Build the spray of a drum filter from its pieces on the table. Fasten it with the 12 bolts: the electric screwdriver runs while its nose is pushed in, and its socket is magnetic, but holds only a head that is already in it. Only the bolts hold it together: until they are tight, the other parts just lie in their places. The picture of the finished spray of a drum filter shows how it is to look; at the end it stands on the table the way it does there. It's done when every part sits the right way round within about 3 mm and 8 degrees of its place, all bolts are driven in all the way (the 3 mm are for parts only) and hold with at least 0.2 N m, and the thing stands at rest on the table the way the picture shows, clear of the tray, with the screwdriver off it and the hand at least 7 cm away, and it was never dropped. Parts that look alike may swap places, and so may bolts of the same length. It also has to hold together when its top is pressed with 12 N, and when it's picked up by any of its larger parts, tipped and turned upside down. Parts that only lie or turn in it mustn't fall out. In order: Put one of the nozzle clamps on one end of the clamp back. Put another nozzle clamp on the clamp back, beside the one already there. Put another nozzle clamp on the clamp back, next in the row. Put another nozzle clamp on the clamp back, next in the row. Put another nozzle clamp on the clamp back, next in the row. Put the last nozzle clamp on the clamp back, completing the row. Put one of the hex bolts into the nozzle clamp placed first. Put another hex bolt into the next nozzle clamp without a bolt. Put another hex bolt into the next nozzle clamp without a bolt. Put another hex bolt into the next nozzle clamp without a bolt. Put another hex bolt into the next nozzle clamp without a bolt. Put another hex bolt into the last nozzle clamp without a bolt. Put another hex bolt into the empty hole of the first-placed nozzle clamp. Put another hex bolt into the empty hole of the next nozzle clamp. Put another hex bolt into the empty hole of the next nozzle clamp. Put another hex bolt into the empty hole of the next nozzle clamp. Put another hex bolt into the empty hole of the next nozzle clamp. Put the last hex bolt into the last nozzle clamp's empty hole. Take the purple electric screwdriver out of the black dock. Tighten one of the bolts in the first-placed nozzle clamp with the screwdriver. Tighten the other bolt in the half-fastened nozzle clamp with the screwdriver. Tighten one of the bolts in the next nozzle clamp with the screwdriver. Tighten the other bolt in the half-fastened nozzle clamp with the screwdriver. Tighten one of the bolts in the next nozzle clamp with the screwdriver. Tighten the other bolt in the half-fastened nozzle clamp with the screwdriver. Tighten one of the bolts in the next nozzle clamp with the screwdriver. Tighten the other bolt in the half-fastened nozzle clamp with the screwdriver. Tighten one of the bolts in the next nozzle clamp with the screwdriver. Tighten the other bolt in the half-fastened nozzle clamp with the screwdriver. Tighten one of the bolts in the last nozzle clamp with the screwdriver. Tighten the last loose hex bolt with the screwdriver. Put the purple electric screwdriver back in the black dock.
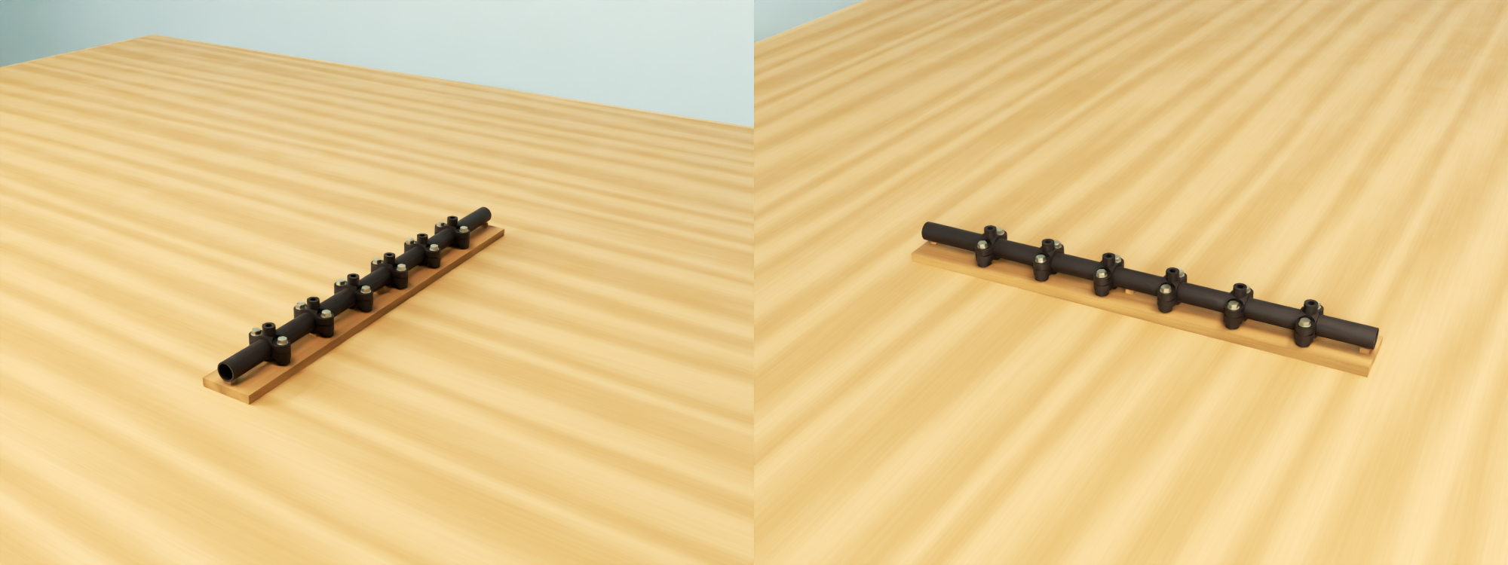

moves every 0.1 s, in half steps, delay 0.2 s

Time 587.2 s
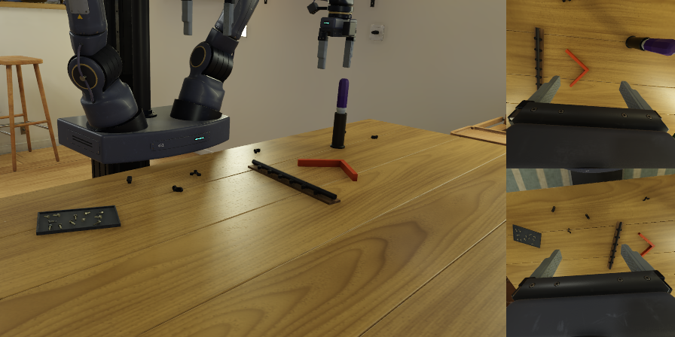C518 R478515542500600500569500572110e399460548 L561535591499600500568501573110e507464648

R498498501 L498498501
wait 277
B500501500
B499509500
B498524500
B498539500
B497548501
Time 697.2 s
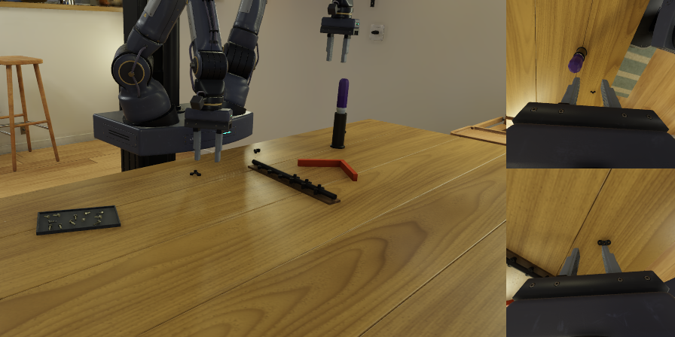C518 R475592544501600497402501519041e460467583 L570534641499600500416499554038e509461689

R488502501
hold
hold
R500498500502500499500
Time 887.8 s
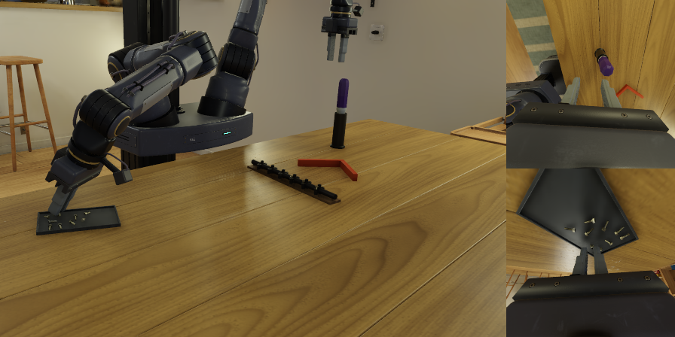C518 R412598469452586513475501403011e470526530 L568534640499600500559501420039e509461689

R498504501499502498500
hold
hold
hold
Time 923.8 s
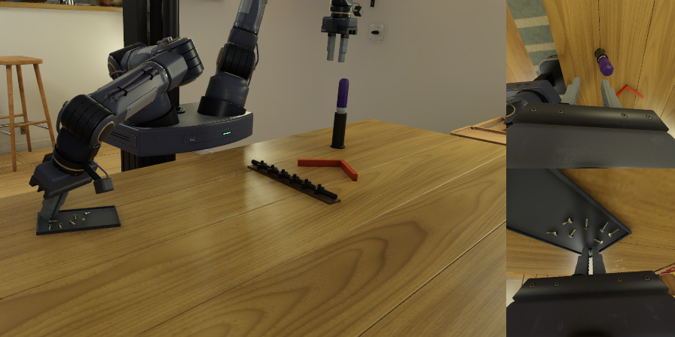C518 R408599466455587522457500410006e463529524 L568534640499600500559501420039e509461689

R517468515499498498500
R536462530498494494500
R553460542496488488500e551446552
R563468548492484481500
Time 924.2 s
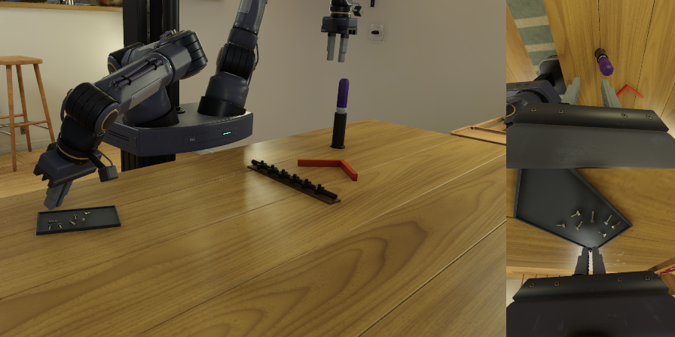C518 R413593470457588520459500409006e467522529 L568534640499600500559501420039e509461689

R567480550490480475500
R568488551492478473500
R565494551493478475500e518438559
R565494554493478472500
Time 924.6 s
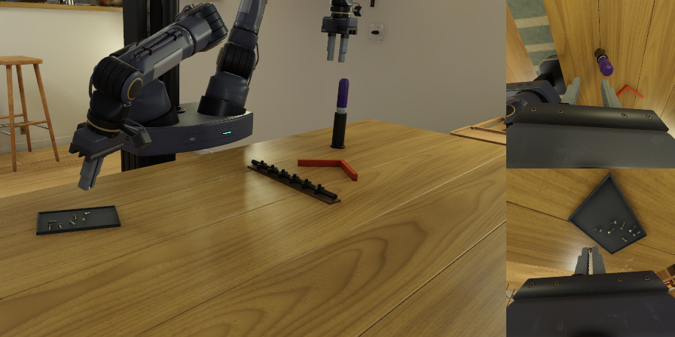C518 R427588480470595508473500404006e476507543 L568534640499600500559501420039e509461689

R565492554495478471500
R565494554498478471500e490440546
R565498551498480471500
R568498551499480470500
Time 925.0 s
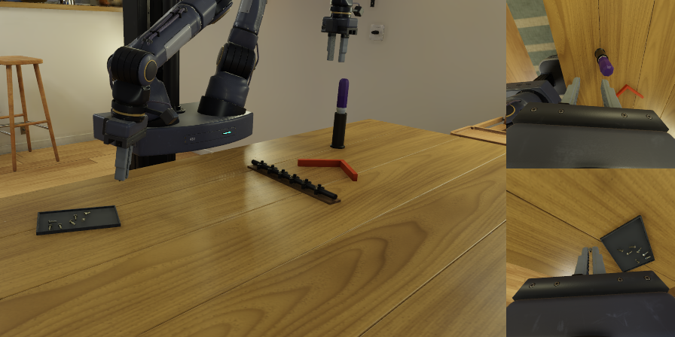C518 R442587492491600501490500400006e476492555 L568534640499600500559501420039e509461689

R566496552501478472500
R566496552501478472500e473460527
R565498551502478470500
R565500551503478472500
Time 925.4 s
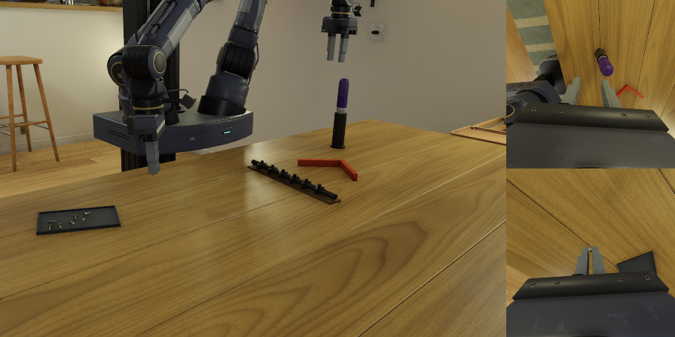C518 R457587503513599500507500400006e470481562 L568534640499600500560501420039e509461689

R566500552505478471500
R565500551506478472500
R565498551507478474500e481490495
R566498552509478473500
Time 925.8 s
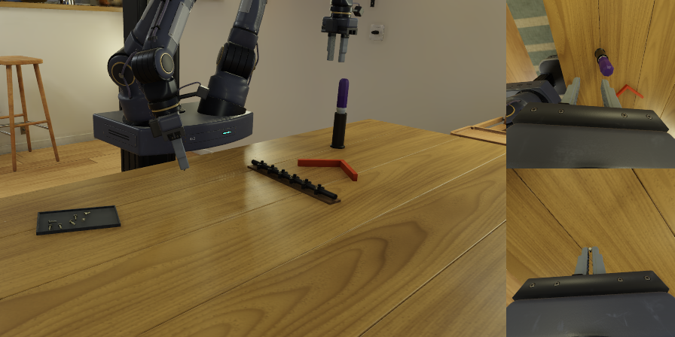C518 R472587514533594508523500403006e462475563 L568534640499600500559501420039e509461689

R563500552509478473500
R564502549511478471500e495508481
R568502551512478473500
R569502553513478475500
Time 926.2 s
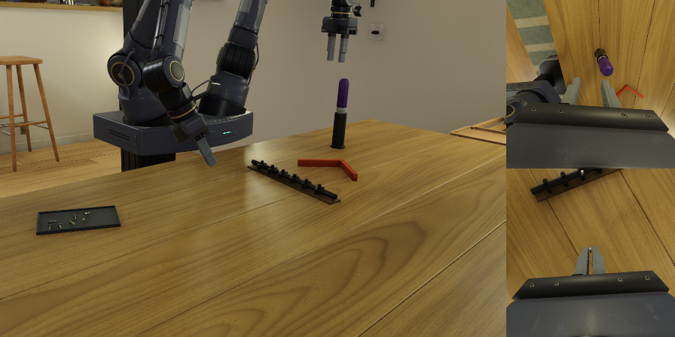C518 R487587525549585521540500408006e460475561 L568534640499600500560501420039e509461689

R569502553513478475500
R570506554515478473500e522530476
R566510552514482479500
R558516546509488485500
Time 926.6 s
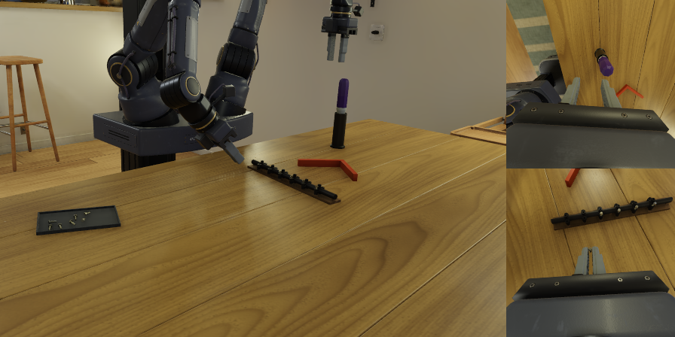C518 R503588537559571538555500416006e463480556 L568534640499600500559501420039e509461689

R548516539505492491500
R532512525
R515508513
hold
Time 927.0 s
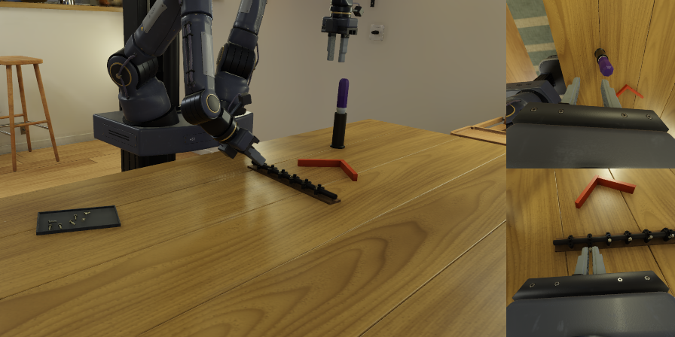C518 R514592545561564546560499420006e468485555 L568534640499600500559501420039e509461689

R498500501
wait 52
R500500503
R502500503
R505502506
R506502508
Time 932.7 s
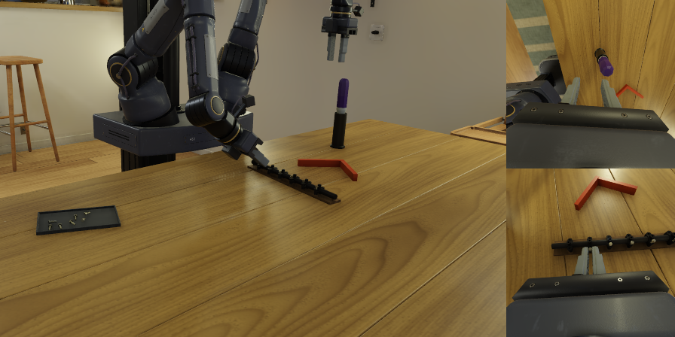C518 R515592546561564546560499420006e468485555 L568534640499600500559501420039e509461689

R506502508
R506502508e511504504
R505502506
R505504506
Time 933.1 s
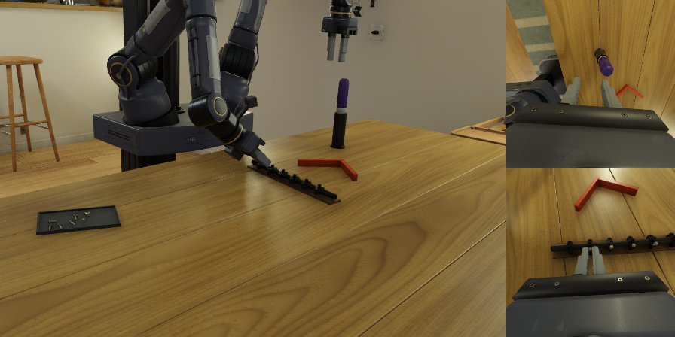C518 R516593548561564546560499420006e470486556 L568534640499600500559501420039e509461689

R504504505
R500504503
R498506501
R497506500
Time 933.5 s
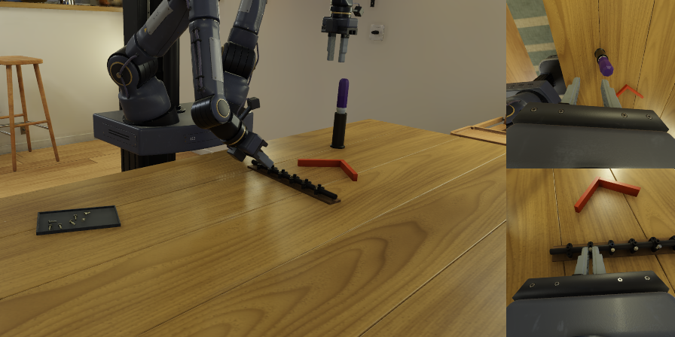C518 R518594549561564546560499420006e471486556 L568534640499600500559501420039e509460689

R497504500
hold
R498500501
hold
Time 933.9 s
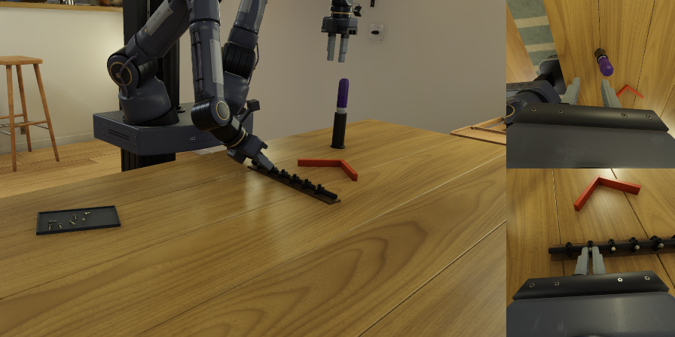C518 R517596549561564546560499420006e471487555 L568534640499600500559501420039e509460689

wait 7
R498500501
R498504501
R498506501
R497504500
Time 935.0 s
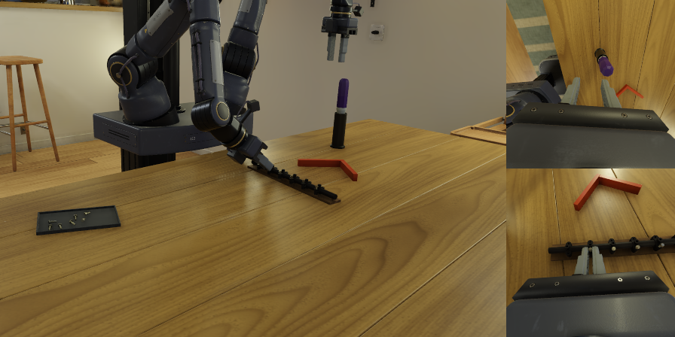C518 R518596549561564546560499420006e472488555 L568534640499600500559501420039e509460689

R497502500
hold
hold
hold
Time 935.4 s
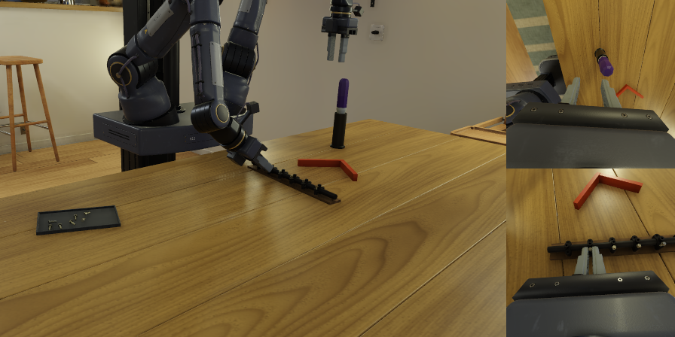C518 R517597549561564546560499420006e472488554 L568534640499600500559501420039e509460689

hold
R498500501
hold
hold
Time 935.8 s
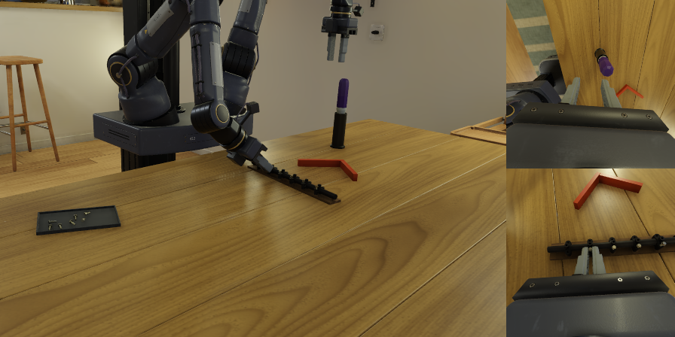C518 R517597549561564546560499420006e472488554 L568534640499600500559501420039e509460689

hold
hold
hold
hold
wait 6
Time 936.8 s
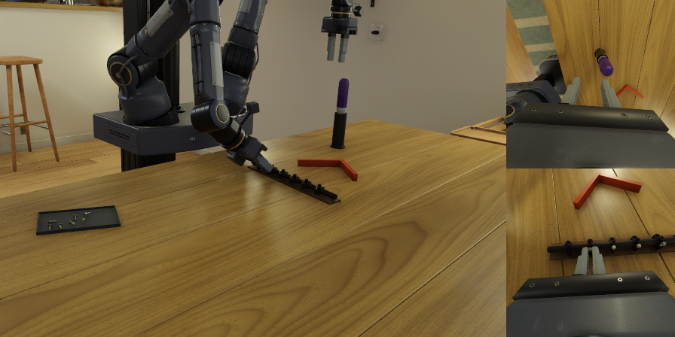C518 R517597549561564546560499420006e472488554 L568534640499600500559501420039e509460689

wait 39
R498500501500500500515
R498500501500500500505
hold
hold
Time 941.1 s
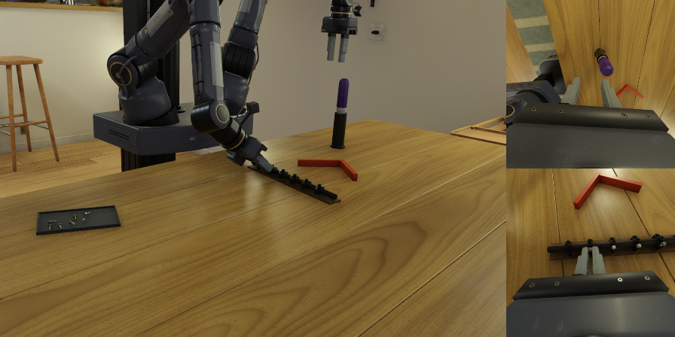C518 R517597549561564546560499420016e472488554 L568534640499600500559501420039e509460689

hold
hold
R497496500
R497490500
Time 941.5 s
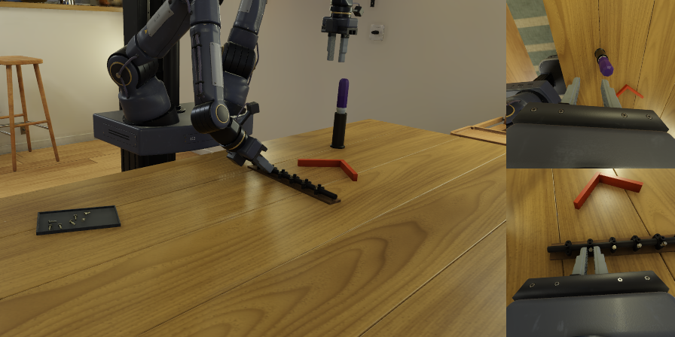C518 R517597549561564546560500420011e472488554 L568534640499600500559501420039e509460689

R494482499
R493476498
R489474493
R479476483498498501500
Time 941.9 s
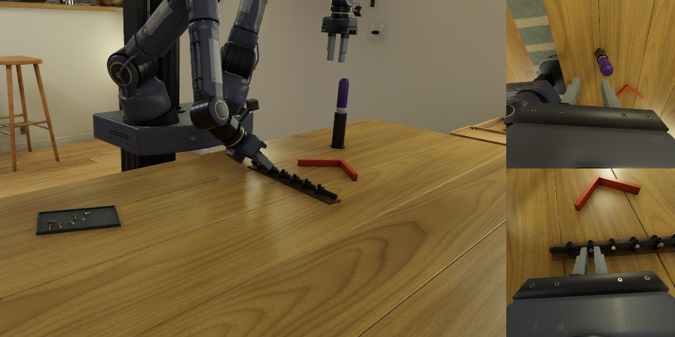C518 R517594548561564546560499420011e470486555 L568534640499600500559501420039e509460689

R462480471497492505500e488490501
R446486456491484512500
R435492449485478517500
R435498449482476519500
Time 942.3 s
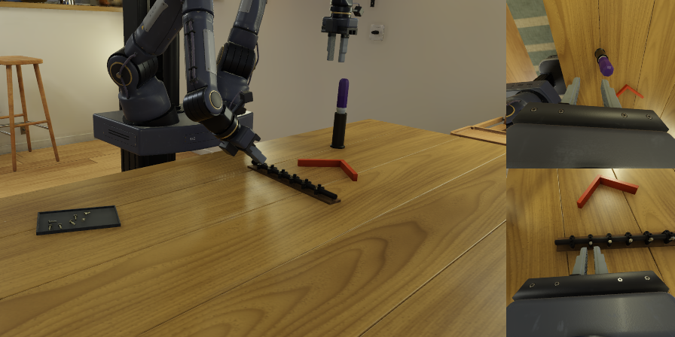C518 R509589542555569547565500424011e467483556 L568534640499600500560501420039e509461689

R440500453481474518500e508502507
R442500454480474516500
R440500453480474516500
R440498453478474517500
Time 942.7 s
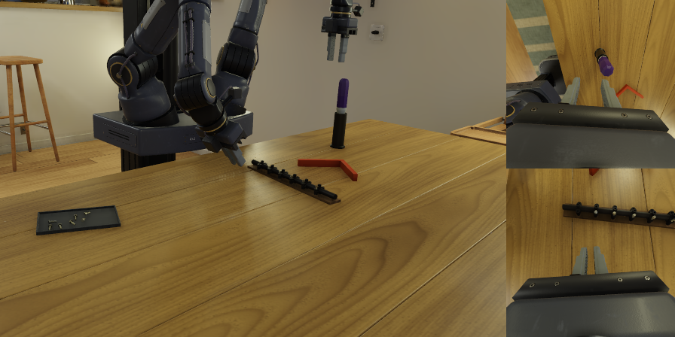C518 R495589531536582545578499438011e467482556 L568534640499600500559501420039e509461689

R442498452477474516500
R443496453477474513500e506500508
R443496453476474511500
R442498452474474512500
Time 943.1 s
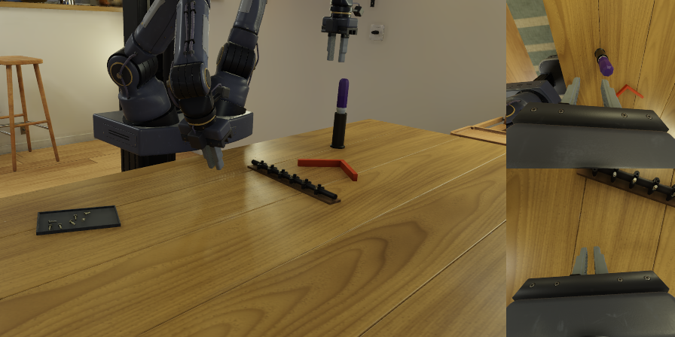C518 R483589520519592535589499455011e467482557 L568534640499600500559501420039e509461689

R442500452475474510500
R442502452473474508500
R442502452473474508500
R445500452475474507500e493494501
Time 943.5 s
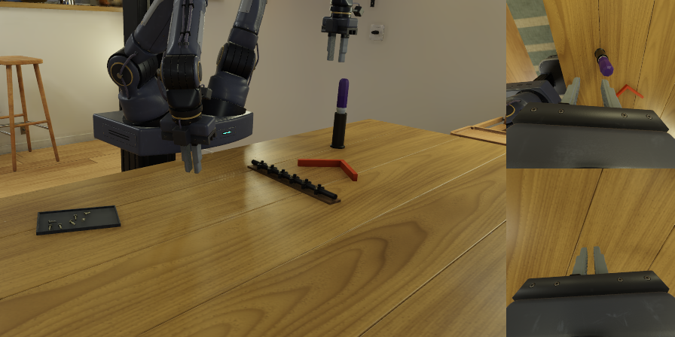C518 R470589509506598519597499474011e466481558 L568534640499600500559501420039e509461689

R445498452474476505500
R443500453472476504500
R440500453473474501500
R440500453473474501500
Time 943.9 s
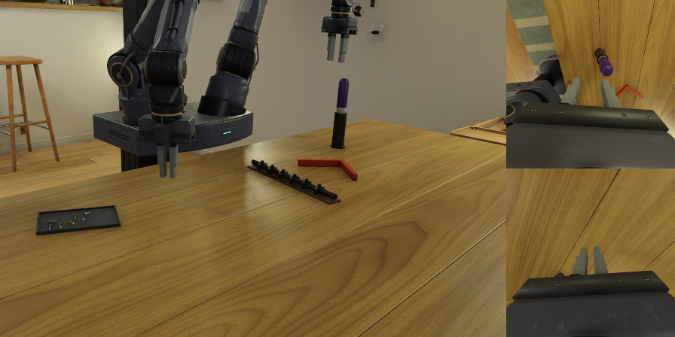C518 R458589498500600499600500493011e462478557 L568534640499600500559501420039e509461689

R443500453473476498500
R442500452472474497500
R442500452472474497500
R443502453474474495500
